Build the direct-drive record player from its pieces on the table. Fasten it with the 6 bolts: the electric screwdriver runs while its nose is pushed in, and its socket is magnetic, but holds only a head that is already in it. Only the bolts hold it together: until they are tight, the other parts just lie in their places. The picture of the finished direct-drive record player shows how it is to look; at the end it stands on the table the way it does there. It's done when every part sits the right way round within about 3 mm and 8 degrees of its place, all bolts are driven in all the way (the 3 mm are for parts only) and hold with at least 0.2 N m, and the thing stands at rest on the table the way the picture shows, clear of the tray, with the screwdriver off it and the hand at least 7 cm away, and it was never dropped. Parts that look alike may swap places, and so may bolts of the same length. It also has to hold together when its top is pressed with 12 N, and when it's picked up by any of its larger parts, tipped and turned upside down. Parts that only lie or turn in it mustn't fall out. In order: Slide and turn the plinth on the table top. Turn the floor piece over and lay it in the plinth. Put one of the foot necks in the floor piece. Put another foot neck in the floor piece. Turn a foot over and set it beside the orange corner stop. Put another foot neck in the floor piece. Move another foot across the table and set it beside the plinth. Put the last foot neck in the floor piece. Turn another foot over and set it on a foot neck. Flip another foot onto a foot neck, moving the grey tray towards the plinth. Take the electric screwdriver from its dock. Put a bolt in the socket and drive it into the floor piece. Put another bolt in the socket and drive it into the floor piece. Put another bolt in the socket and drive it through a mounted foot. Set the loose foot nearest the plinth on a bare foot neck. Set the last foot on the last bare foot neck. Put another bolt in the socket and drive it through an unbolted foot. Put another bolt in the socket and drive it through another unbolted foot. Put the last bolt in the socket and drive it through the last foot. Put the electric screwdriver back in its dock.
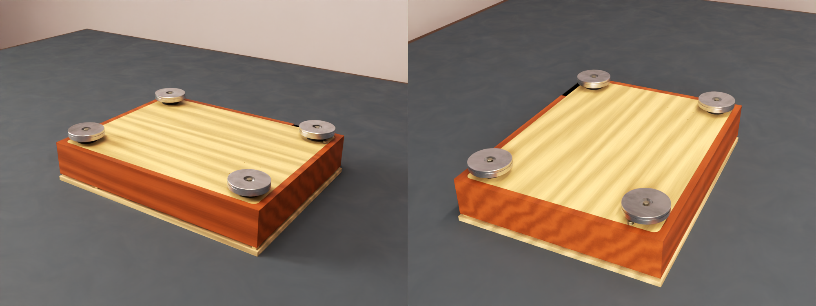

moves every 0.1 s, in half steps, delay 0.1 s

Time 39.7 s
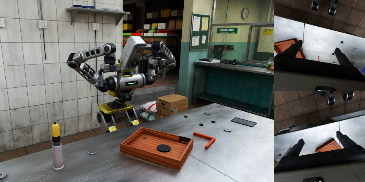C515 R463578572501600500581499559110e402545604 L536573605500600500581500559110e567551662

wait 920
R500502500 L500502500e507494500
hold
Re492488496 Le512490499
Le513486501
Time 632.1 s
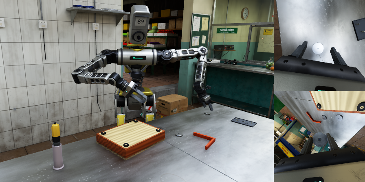C515 R515596557582556491462567564047e410570601 L646639651547587515529500404079e632534685

L498510501
L498524501502500499496
L498532501
L498530501499500498500
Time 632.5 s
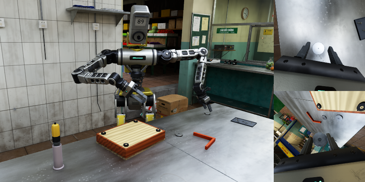C515 R515596557582556491462567564047e410570601 L646644651548586515529501404061e632538683

L498522501
L500518500
L500512500
hold
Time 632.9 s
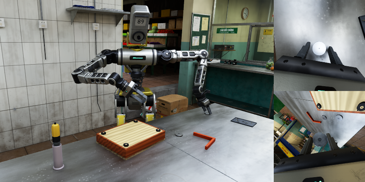C515 R515596557582556491462567564047e410570601 L646648651548586515529500404061e633540681

L500500500
L500500500500500500460
L500500500500500500460
L500500500501500502460
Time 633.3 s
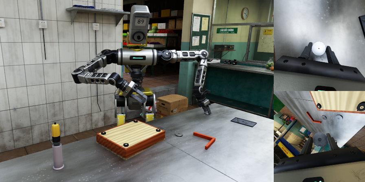C515 R515596557582556491462567564047e410570601 L646648651548586515530500404047e633540681

L500500500500500500490
L500500500500500500490
L498500501500500500490
hold
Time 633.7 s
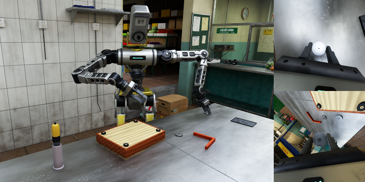C515 R515596557582556491462567564047e410570601 L646648651548586515529500404047e633540681

hold
hold
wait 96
R489486498498500501500 L496480493
R476472492493498504500 L488454482500502500500
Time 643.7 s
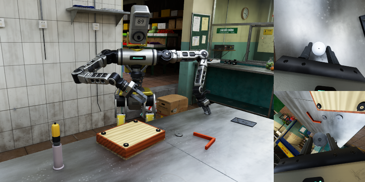C515 R515595557582556491462567564047e409569602 L645646651548586515529500404047e633540681

R453486484480492516500 L477444455500520500500
R434518474464486529500 L466450429500542500500
R425542471457482536500e472474512 L458460413500552500500
R421550469455480540500 L453468406500556500500
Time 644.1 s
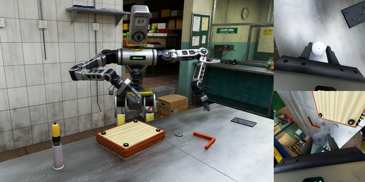C515 R502598552572568483443570543047e404564603 L638635637550586502504500400047e632537683

R418552468456480542500 L453472406500556500500
R418554468460478544500 L454472410500556500500
R416554468464476546500 L453470409500556500500
R414554466464476546500 L452472407498556501500
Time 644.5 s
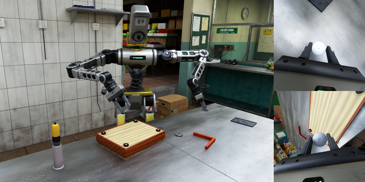C515 R484609545551581471418556510047e399561606 L628629617547586482462501407047e633542679

R416554468466476547500 L450474408498556501500
R417556469470476549500 L450474411500556500500
R419554470474476547500 L442474418500558500500
R421550472477478542500e494496506 L432472425498560501500
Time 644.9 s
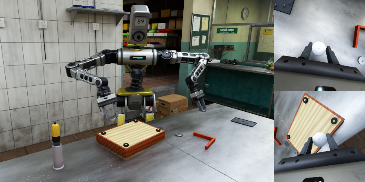C515 R465622538527587458404522484047e397561608 L616623598534587464427501432047e633547673

R438544479485482534500 L421472437498562501500
R459538486489486527500 L415472446500562500500
R482526495493492514500 L412470451500562500500
L408466453498562501500
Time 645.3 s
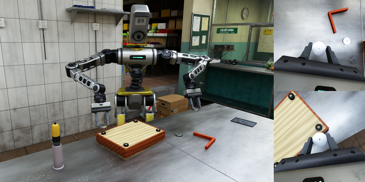C515 R456630535515587452404501472047e397562609 L598617585514587452404500472047e633551667

R500500500 L409468458500560500500e495516457
L412468456500558500500
L425474461500550500500
R500498500 L443480473498538501500
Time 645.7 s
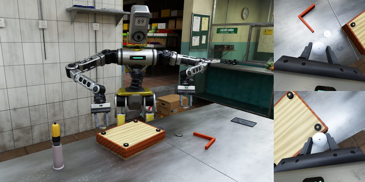C515 R456630535515587452404501472047e397562609 L579610576493587451401500514047e631555656

L467488486498522501500
hold
L498500501500502500500
hold
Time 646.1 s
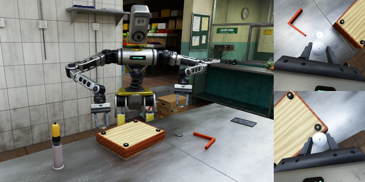C515 R456630535515587452404501472047e397562609 L575609574488586451403500524047e630556654

hold
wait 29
R502500492
R508500473
R513500458
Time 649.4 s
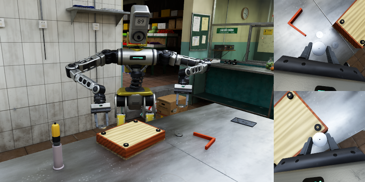C515 R456630534515587452404501472047e399562607 L575609574488586451403500524047e630556654

R514502457501500502500
R513504465
R509506477
R503508486
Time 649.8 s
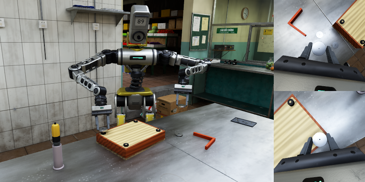C515 R459631525514587453404501472047e405564603 L575609574488586451403500524047e630556654

R498510494
R500508500
hold
hold
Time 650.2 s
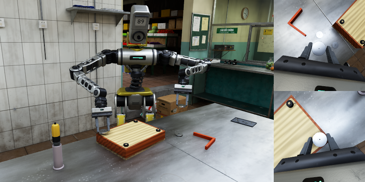C515 R459632524514587453404501472047e405564602 L575609574488586451403500524047e630556654

R500500500
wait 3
R500500500500500500515
hold
hold
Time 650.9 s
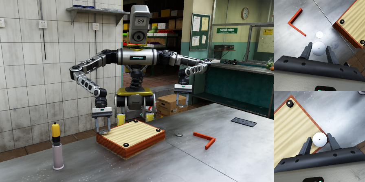C515 R459632524514587453404500472062e405564602 L575609574488586451403500524047e630556654

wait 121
R501496502 L499498498
R508474504 L493484497507506503500
R518452509501502497504e493476497 L484470498516514506500
R536444517508512480500 L476472500529526511500
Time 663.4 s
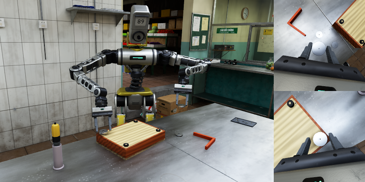C515 R460629525514587452404501472062e404562602 L574607574485588455404498527047e630555652

R550446527518520462500 L468482502539538519500
R560450535524524453500 L459490504540544526500
R564454541527526450500 L455492504537544533500
R565458543530526451500 L448492501535542537500
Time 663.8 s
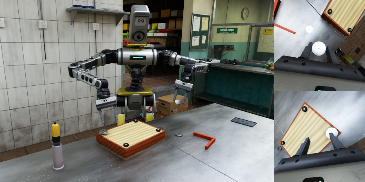C515 R471617531532586461405531489066e402561603 L566603575462592488417473549047e625558640

R564460541531524453503 L446494498532540541500
R563460540535522455500 L448494499527538544500
R563458540537522455503 L455492501524534549500
R565458543539522457500 L460492501520530554500
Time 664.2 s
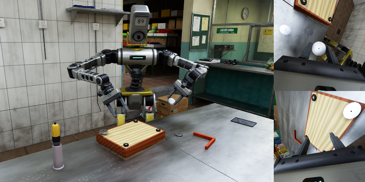C515 R485608540556579473423561517071e402563604 L555601575437574523449438559047e615564628

R563458544540520459500 L462492497518526558500
R562458542541518460500e504508499 L459490494515518562500
R558458540542518462503 L458488492514512563500
R551464536538514470500 L460488491511504563500
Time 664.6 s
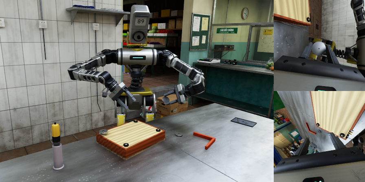C515 R499598549575565485448571548074e403565604 L546599574417536543493417555047e603574620

R541472528530510477500 L459488489509496564500
R523484516518506488500 L459488486508486562500
L460486484507478560500
R500500500 L462488482505470557500
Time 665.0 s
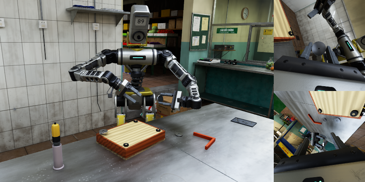C515 R506593554582556491462566565074e404566604 L538596571408491539530419551047e592585620

L461490481505464554500
L461490478505456547500
L463492477505448540500
L464496476505442533500
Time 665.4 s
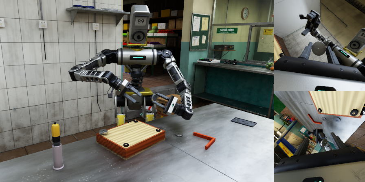C515 R506593554582556491462566565074e404566604 L529594567412454511543432560047e587598630

L466498475507438524500
L467498476508436516500
L467500476508436509500
L470504477509436499500
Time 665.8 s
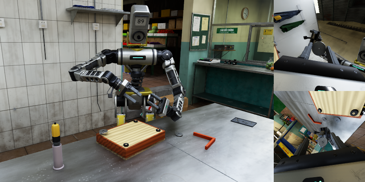C515 R506593554582556491462566564074e404566604 L521594561425441469522434572047e580610647

L472506480512440492500
L483504490508462494500
L495500496
hold
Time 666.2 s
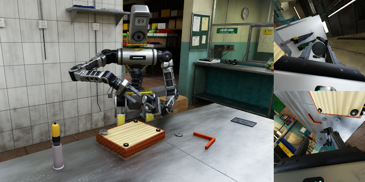C515 R506593554582556491462566564074e404566604 L517595558439446442495430571047e573614658

hold
hold
hold
hold
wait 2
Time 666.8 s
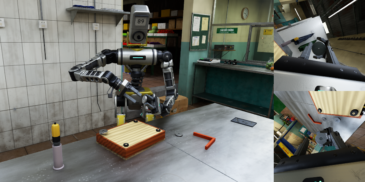C515 R506593554582556491462566564074e404566604 L517594558439446442495430571047e573614657

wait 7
R500500500499500498491
R511504502
R527508508500500500493
R537512511
R534512511
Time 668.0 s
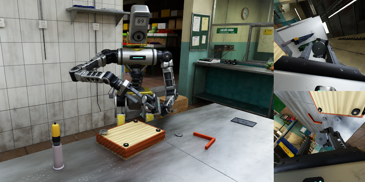C515 R510595555583556491462567564061e407567603 L517595558439446442495430571047e573614657

R526508509
R519506507
R512504504
hold
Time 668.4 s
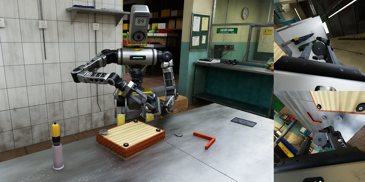C515 R515597557583556491462567564061e409568601 L517595558439446442495430571047e573614657

hold
R500500500500500500460
R500500500500500500460
R500500500500500500460
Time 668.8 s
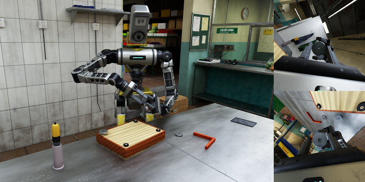C515 R515597557583556491462567564047e409568601 L517595558439446442495430571047e573614657

R500500500500500500490
R500500500500500500490
R500500500500500500490
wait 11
L500500500500500500518
hold
hold
hold
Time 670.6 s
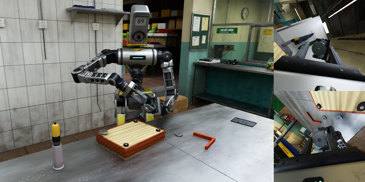C515 R515597557583556491462567564047e409568601 L517594558439446442495430571065e573614657

L507502503
L526506509
L544512516
L559514520e540494524
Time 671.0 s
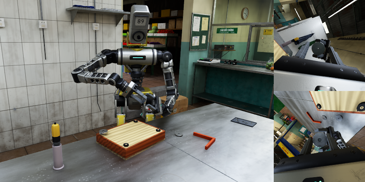C515 R515597557583556491462567564047e409568601 L522596560439446442495430571065e576614660

L559514520
L547512516
L531510510
L515504504
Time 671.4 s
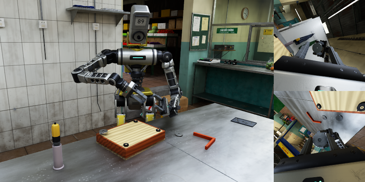C515 R515597557583556491462567564047e409568601 L532598563439446442495430571065e582613663

hold
hold
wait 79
L503496501502500499504
L517478503502502496500
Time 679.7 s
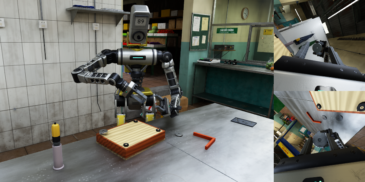C515 R515597557583556491462567564047e409568601 L533598563439446442495430571067e583613664

L537464509506506491500
L563482518515514483500
L580508526521520474503
L591522528525520469500
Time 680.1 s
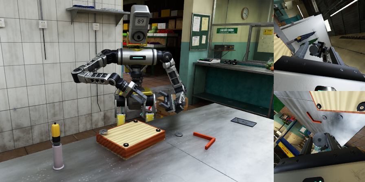C515 R515597557583556491462567564047e409568601 L543594566430457443493425565072e601604667

L594528528525516469503
L594530528528514469500
L596530527528510469503
L596530527526506468500
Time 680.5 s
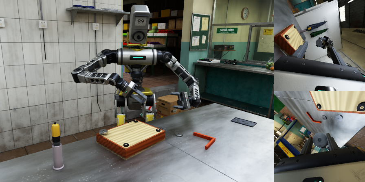C515 R515597557583556491462567564047e409568601 L564600572417487446481416551078e620585671

L594532528528504467504
L596530527528502467500
L601528524528498467503
L602530526525494466500
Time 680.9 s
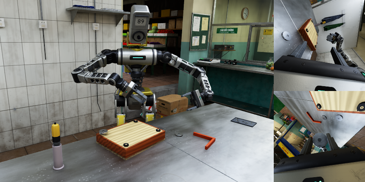C515 R515597557583556491462567564047e409568601 L585607578416519449460415533085e629567673

L600530527525490466503
L601530528526488468500
L604526529524486467503
L604528529524484467500
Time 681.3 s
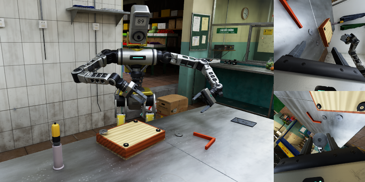C515 R515597557583556491462567564047e409568601 L608613584429549449437423513091e633552675

L604528529524480467503
L606524528521478467500
L608522528519476468503
L607524529518474469500
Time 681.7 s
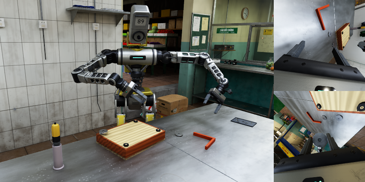C515 R515597557583556491462567564047e409568601 L631619590452572450420441490097e633541675

L607526529516474467503
L607526529515472468500
L606524528513470469503
L606524528510468469500
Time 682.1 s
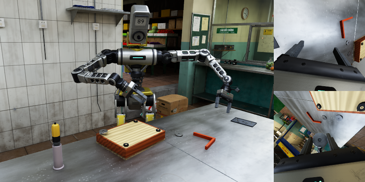C515 R515597557583556491462567564047e409568601 L655624597481586453413463467103e633538674

L607522529510468469503
L607518529509466470500
L606518528506466469503
L603520527505468472500
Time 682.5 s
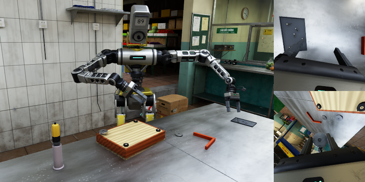C515 R515597557583556491462567564047e409568601 L678629603513590458418486444109e633543674

L596526527503472476500e494582509
L569534521502478482500
L539534508501486487500
L517524503
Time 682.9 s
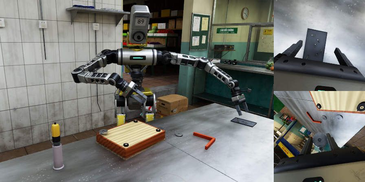C515 R515597557583556491462567564047e409569601 L696635608534587465429499430109e632558675

hold
hold
hold
hold
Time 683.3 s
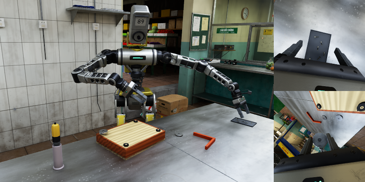C515 R515597557583556491462567564047e409569601 L697637608536587465430501429109e631559674

hold
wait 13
L500508500
L498526501
L497542499
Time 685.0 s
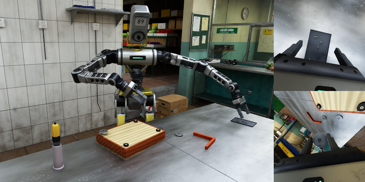C515 R515597557583556491462567564047e409569601 L697639608536587465430501429109e631562674

L499544498
L500538500
L498526501500500500500
L500516500
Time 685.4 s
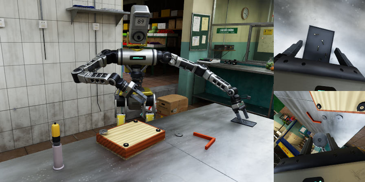C515 R515597557583556491462567564047e409569601 L697647608536587465430500429109e629569671

L500508500
hold
L500500500
L502498499500500500460
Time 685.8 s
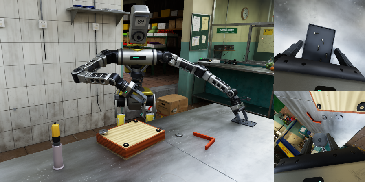C515 R515597557583556491462567564047e409569601 L697648608536587465430500429109e628570671

L500500500500500500460
L499500498500500500490
L500500500500500500490
L500500500500500500490
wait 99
L499498498
L493480497
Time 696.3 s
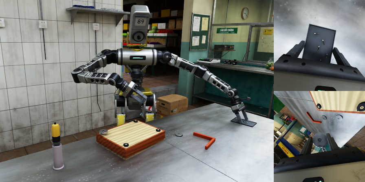C515 R515597557583556491462567564047e409569601 L697648608536587465430500429096e628570671

L481454493
L459432479497508499500
L433428465497518499500
L417442455499524498500
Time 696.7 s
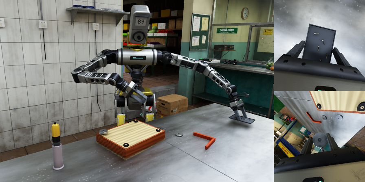C515 R515597557583556491462567564047e409569601 L688638604533587463426500433096e632555676

L412456448500526500500
L411462447498528501500
L411462447497528499500
L412462448499526498500
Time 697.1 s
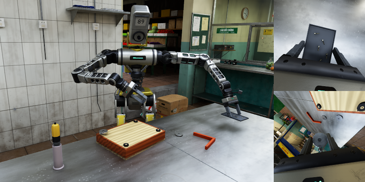C515 R516597557583556491462567564047e409569601 L668631594525587458414500450096e633546675

L412462448499526498500
L412466448497526499500
L410468452498526501500
L409470458498526501500
